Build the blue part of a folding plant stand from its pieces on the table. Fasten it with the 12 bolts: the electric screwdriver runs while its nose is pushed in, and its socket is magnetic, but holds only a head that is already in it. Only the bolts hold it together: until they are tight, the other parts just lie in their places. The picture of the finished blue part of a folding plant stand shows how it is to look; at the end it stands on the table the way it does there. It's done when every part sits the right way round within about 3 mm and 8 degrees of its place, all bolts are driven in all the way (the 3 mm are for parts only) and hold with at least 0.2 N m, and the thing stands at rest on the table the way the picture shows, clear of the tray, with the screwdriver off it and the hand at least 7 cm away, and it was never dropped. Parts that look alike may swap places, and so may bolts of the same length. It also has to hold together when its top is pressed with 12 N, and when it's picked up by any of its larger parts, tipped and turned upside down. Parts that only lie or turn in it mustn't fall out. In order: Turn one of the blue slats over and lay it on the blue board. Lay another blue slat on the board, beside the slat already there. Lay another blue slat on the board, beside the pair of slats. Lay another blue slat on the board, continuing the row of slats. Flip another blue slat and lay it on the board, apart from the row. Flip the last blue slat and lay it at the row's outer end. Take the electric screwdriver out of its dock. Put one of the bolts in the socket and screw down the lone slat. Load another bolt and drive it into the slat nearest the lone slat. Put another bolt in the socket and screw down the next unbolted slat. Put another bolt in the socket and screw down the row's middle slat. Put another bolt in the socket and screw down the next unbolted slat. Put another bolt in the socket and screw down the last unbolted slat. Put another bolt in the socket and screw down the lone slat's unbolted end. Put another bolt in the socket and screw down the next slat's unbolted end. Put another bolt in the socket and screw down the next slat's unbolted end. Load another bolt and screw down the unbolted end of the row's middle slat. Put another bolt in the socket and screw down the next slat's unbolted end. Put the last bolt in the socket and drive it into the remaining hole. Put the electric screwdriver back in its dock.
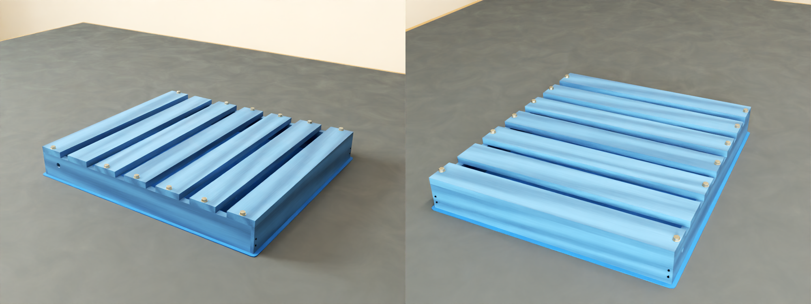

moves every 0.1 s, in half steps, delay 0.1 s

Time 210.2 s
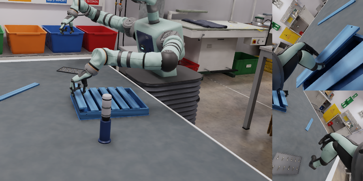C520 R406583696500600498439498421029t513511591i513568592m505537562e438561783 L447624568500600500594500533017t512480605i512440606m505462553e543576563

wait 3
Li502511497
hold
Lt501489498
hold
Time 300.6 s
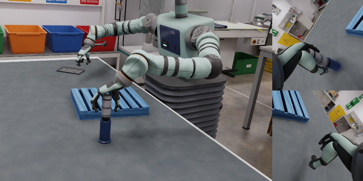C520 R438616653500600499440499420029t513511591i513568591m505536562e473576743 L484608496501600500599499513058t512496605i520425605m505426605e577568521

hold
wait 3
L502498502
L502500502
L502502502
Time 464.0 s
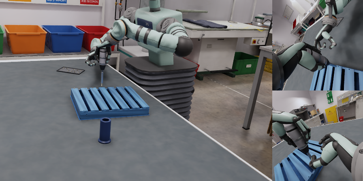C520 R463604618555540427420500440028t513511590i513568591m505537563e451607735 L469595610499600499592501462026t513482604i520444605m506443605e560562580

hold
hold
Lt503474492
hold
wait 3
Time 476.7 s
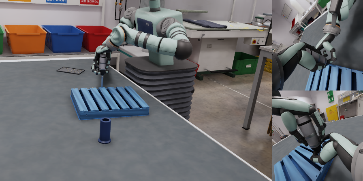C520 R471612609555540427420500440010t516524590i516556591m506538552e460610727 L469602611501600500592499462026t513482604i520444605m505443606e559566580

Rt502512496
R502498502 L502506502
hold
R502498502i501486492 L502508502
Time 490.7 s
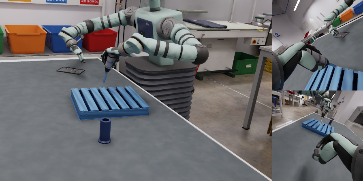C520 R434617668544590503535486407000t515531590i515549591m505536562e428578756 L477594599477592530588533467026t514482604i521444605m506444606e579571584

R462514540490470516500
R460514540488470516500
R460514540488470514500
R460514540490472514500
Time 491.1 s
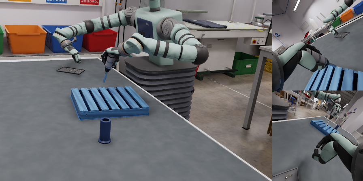C520 R425621677533594504557483419000t515531590i515549591m505536563e428578757 L477594599477592530588533467026t514482604i521444605m506444606e579571584

R460514540490472516500
R462514542488470516500
R462514542488470514500
R462514542488470514500
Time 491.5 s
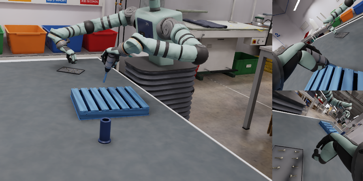C520 R414625686520598500577484438000t515531590i515549591m505536563e429579757 L477594599477592530588533467026t514482604i521444605m506444606e579571584

R464512538490472514500
R468512534492476514500
R474510528492480512500
R482506520496486508500
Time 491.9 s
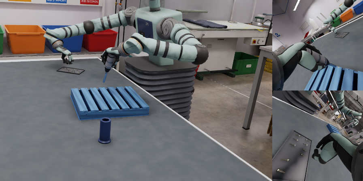C520 R407628692512599496587487453000t515531590i515549591m505536563e429579756 L477594599477592530588533467026t514482604i521444605m506444606e579571584

R492500512498492504500
hold
hold
R502498502
hold
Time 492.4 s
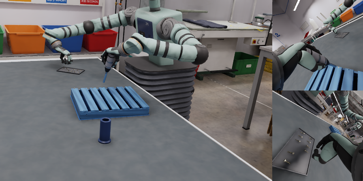C520 R406629693511599496589488456000t515531590i515549591m505536563e429579756 L477594599477592530588533467026t514482604i521444605m506444606e579571584

hold
Lt502474492
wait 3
R502502504
R504510506
R506522508
R506532510
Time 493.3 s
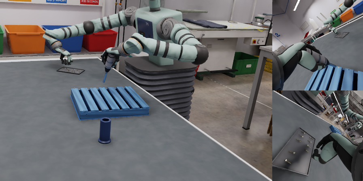C520 R406631694511599496589488456000t515531590i515549591m505536563e429580756 L477594599477592530588533467026t514482604i521444605m506444606e579571584

R506532510500500502500
R506528508
R504522504
R504512502
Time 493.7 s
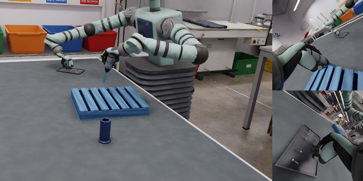C520 R407638695510599496589489456000t515531590i515549591m505536563e431584756 L477594599477592530588533467026t514482604i521445605m506444606e579571584

R504506502
R502504502
hold
Rt500499501
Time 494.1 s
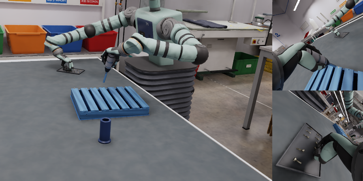C520 R407640695510599496589489456000t515531590i515549591m505536563e431584755 L477594599477592530588533467026t514482604i521445605m506444606e579571584

hold
Lt501474492
hold
hold
R502500504 Lt502474492m499515493
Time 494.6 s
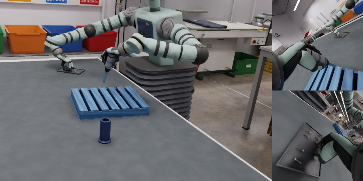C520 R407640695510599496589489456000t515531590i515549591m505536563e431584755 L477594599477592530588533467026t513482604i521445605m506444606e579571584

Rt500504501i501496501
hold
Ri501495500
Rt500503500i500496499
R500502504t500500499i500498499m500500499
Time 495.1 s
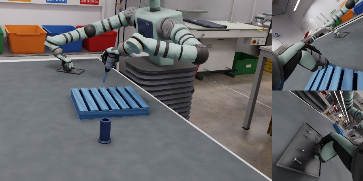C520 R407640695510599496589489456000t515534591i516545592m505536563e431584755 L477594599477592530588533467026t513482604i521445605m506444606e579571584

Rt500501499m500500498
Rm500500497
Rm500500497
hold
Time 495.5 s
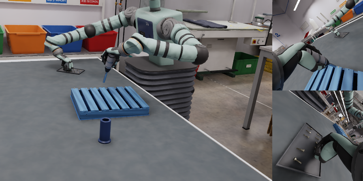C520 R407640695510599496589489456000t515534590i516545591m505536559e431584755 L477594599477592530588533467026t513482604i521445605m506444606e579571584

Rm500500498
hold
R502498504m500501498 L500496506498502500500t503474492
R502494504 L500496510496506502500
R502486502 L498496520494510508500
R502478502500502498500i500498499 L496496528492516512500
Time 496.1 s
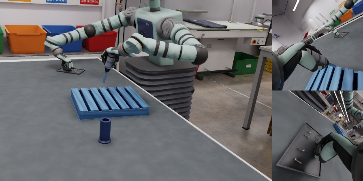C520 R407640695510599496589489456000t515534590i516545592m505537557e431584756 L477595600476593529587534463026t513483604i521445605m506444606e579572584

R504476500500506496500t500502499i500498499 L494496534488520516500
R506476496502512492500 L492498540486524518500t502474492
R508482492504518488500 L490498542486524520500
R508488490506524484500 L490498542486524520500
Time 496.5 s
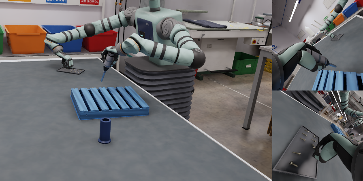C520 R408635694514599497585486450000t515534590i516545592m505537557e430583757 L475595607469592525575540447026t513483604i521445605m506444606e575579585

R510490490508528482500 L490500542486526518500i498512496
R512490488508528482500 L490500542486526518500
R512492488508528480500e506516496 L492498542486526520500
R512492488506530480500 L492498542486526520500
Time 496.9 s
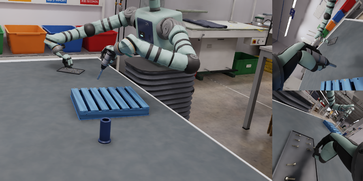C520 R410634691527596499570479432000t515534590i516545592m505537557e431584757 L472596616460589522556542429026t513483604i521445605m506444606e570586586

R512492488506530482500e510518502 L490500542486524518500
R512492490508528482500 L488498542486524520500
R514494490508528480500 L490498542484526520500
R512492488506528482500 L492500542484526518500
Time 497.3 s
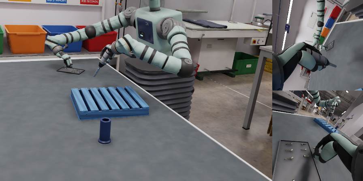C520 R413632688541591497550475417000t515534590i516545592m505537557e432587759 L469597625451585520535540415026t514483604i521445605m506444605e564591588

R510492488506528482500 L490500540486524518500
R510492490508530480500 L490498540486524520500
R512492490508530482500 L490498540486526520500m499514494
R512492490506528482500 L490500540486526518500
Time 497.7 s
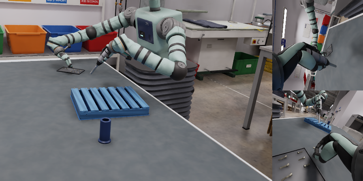C520 R416631685552585492526475407000t515534590i516545592m505537557e433589763 L466598634443580521512533406026t514482604i521445605m506444605e557595590

R512492488506528480500 L492500540486524518500
R514494488508528480500 L492500540486524520500
R514494490508528482500 L490500540486526520500
R512494490506530482500 L490500540486526518500
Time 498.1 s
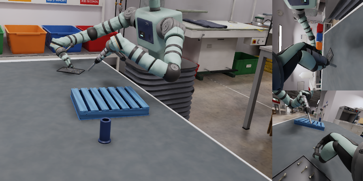C520 R419630682562577484502479402000t515534590i516545592m505537557e434591767 L463599642436573524489523403026t514482604i521445605m505444605e549598593

R512492490506530482500 L490500540484524518500
R514492490508528482500 L490500540484524520500
R514492488508528482500 L492500540486526520500t501474492
R514492490506530482500 L492500538486526518500
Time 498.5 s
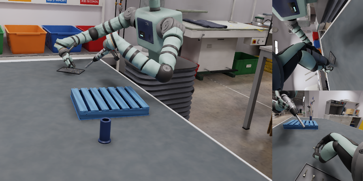C520 R421629679567569474477487404000t515534590i516545592m505537557e436592773 L460600651431567529468508406026t514482604i521445605m505444605e541600596

R514494492506526482500 L490500536486524518500
R512494492506522484500e498492512 L488502536486522518500
R508494492504518488500 L486504532488518516500
R506494496502512494500 L482508530492514512500
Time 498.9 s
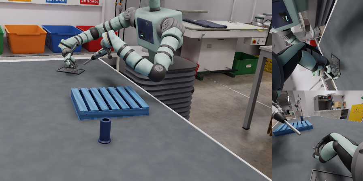C520 R424628676570562465458496409000t515534590i516545592m505537557e436590776 L457601659429561535451493413026t514482604i521445605m505444605e533601599

R504496500500506498500 L482512524496510506500
L482512516498504502500
R504496500500500500500 L486508510
L492504506
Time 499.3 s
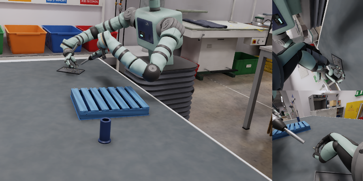C520 R424627676570561462454497411000t515534590i516545592m505537557e436590777 L452604664428559538446488417026t514482604i521445605m505444605e528602602

R502498500 L498500504
hold
R502496500 L502496500
hold
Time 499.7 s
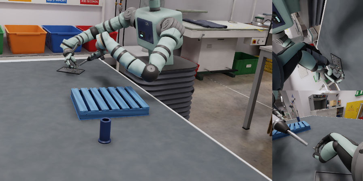C520 R424627676570561462454497411000t515534590i516545592m505537557e436590777 L451605664428559537446488416026t514482604i521445605m505444605e528603603

hold
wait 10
L502496500496504502500
R504496500 L502496500492508506500
L504496500486512508500t500474492
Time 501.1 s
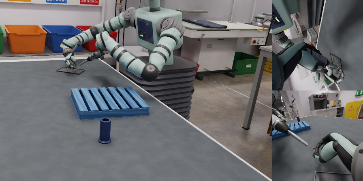C520 R424627676570561462454497411000t515534590i516545592m505537557e436590777 L451605664428558538444484418026t514482604i521445605m505444605e527602603

R506494500 L504498500480516510500
L502498500476518512500
L502498500476520512500
L502498500476520512500
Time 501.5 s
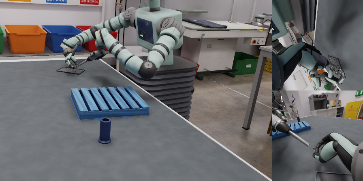C520 R425627676570561462454497411000t515534590i516545592m505537557e436590777 L451606664428559538436467431026t513482604i521445605m505444606e523598601

L502496498476520512500e480486500
L504496498480516510500t502474492
R502496500 L502498500484512508500
L502496500490508504500
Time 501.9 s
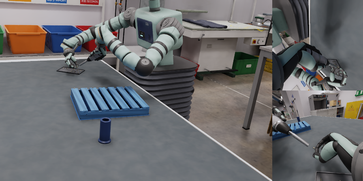C520 R425627676570561462454497411000t515534590i516545592m505537557e436590777 L451606663429559538431452446026t513482604i521445605m505444606e520595601

hold
hold
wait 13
R504496500
R508494500500500498500
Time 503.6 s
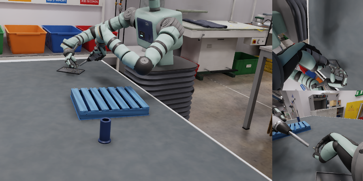C520 R425627676570561462454497411000t515534590i516545592m505537557e436590777 L451606663429560538431451447026t513482604i521445605m505444606e520594601

R510492502
R512490504498502498500
R512490504
R510490502
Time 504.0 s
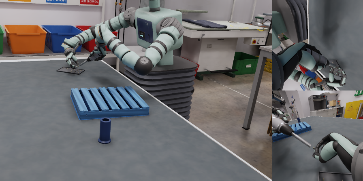C520 R427626676570559461453497412000t515534590i516545592m505537557e436590779 L451606663429560538431451447026t513482604i521445605m505444606e520594601

R508492500
R506494498
hold
hold
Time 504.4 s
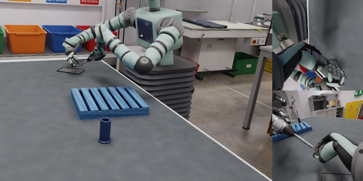C520 R428625676570559461453497412000t515534590i516545592m505537557e436589779 L451606663429560538431451447026t513482604i521445605m505444606e520594601

hold
Li498513496
hold
hold
Lt503474492
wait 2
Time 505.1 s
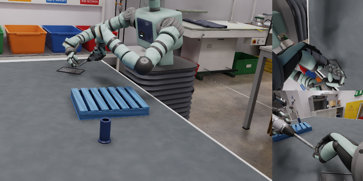C520 R428625676570559461453497412000t515534590i516545592m505537557e436589779 L451606663429560538431451447026t513482604i522445605m505444606e520594601

hold
hold
R506494496
R508492494 Lt501474492
hold
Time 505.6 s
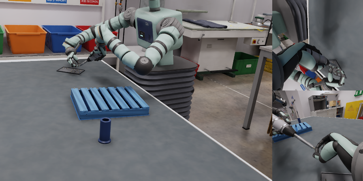C520 R428624675570559461453497412000t514534590i516545592m505537557e436589779 L451606663429560538431451447026t514482604i522445605m505444605e520594601

hold
R500498504
R496500506
R494504506 Li497513496
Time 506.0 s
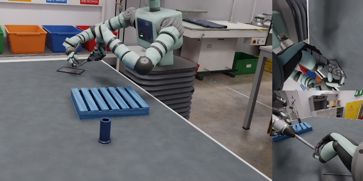C520 R428625675570559461453497412000t514534590i516545592m505537557e436589779 L451606663429560538431451447026t514482604i522445605m505444606e520594601

R494504504
R494504504
R494504504
R494502500
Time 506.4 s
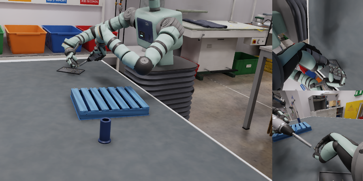C520 R426626676570559461453497412000t514534590i516545592m505537557e436590779 L451606663429560538431451447026t514482604i521445606m505444606e520594601

R496500494
hold
hold
hold
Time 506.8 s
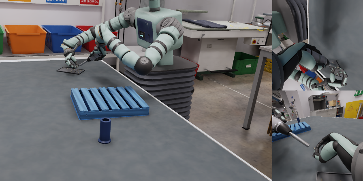C520 R425627676570559461453497412000t514534590i516545592m505537557e436591778 L451606663429560538431451447026t514482604i521445606m505444606e519594601

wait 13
R504496500
R508494500
R510490502500500498500
R512490502
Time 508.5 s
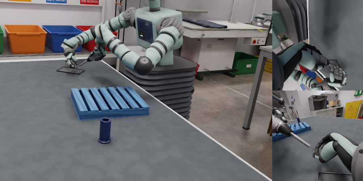C520 R426626676571559461453497412000t514534590i516545592m505537557e436590778 L451606663429560538431451447026t514482604i521445606m505444606e520594601

R512492500
R510490498498500500500
R508490498
Lm499513495
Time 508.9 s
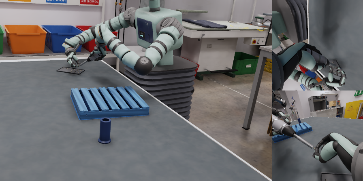C520 R428625675571558460453497412000t514534590i516545592m505537557e436590779 L451606663429560538431451447026t514482604i521445606m505444606e520594601

R504496500
hold
hold
R502496500
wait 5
Li497514495
Lt501475492
hold
R504498502
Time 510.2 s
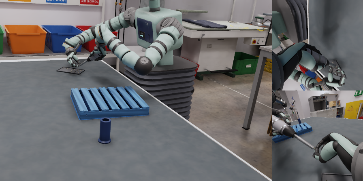C520 R428625675571558460453497412000t514534590i516545592m505537557e436590779 L451606663429560538431451447026t513482604i521444605m504444606e520594601

hold
hold
R502496502
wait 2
Rt501502499
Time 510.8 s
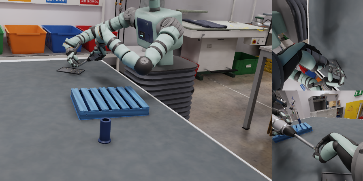C520 R428625676571558460453497412000t514534590i516545592m505537557e436590779 L451606663429560538431451447026t513482604i521445605m504444606e520594601

hold
Lt501475492
hold
hold
hold
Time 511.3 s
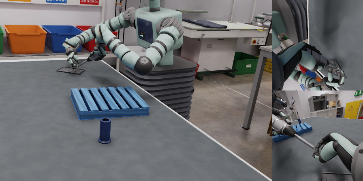C520 R428625676571558460453497412000t515534590i516545592m505537557e436590779 L451606663429560538431451447026t513482604i521445605m504444606e520594601

R504494500
R506490498
R508490498
hold
R502498500
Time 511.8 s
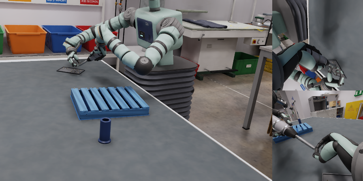C520 R429624675571558460453497412000t515534590i516545592m505537557e436590780 L451606663429560538431451447026t513482604i520445605m504444606e520594601

R498502502
R496504504 Lt501475492
R494504506
R494504506
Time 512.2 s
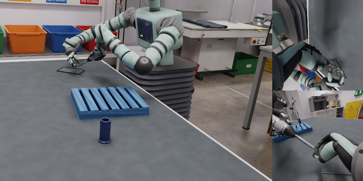C520 R428625676571558460453497412000t515534590i516545592m505537557e436590779 L451606663429560538431451447026t513482604i521445605m504444606e519594601

R494504504
R494504502
R494500498
R496498494i500498499
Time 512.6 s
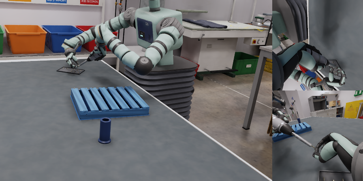C520 R426627676571558460453497412000t515535590i516544591m505537557e437591779 L451606663429560538431451447026t512482604i520445605m504444606e519594601

R500498496
hold
Lm501514494
hold
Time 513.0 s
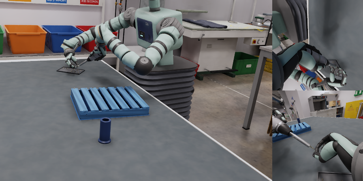C520 R426627676571558460453497412000t515535590i516544591m505537557e437591778 L451606663429560538431451447026t512482604i521445605m505444606e519594601

hold
hold
Lm499513495
hold
hold
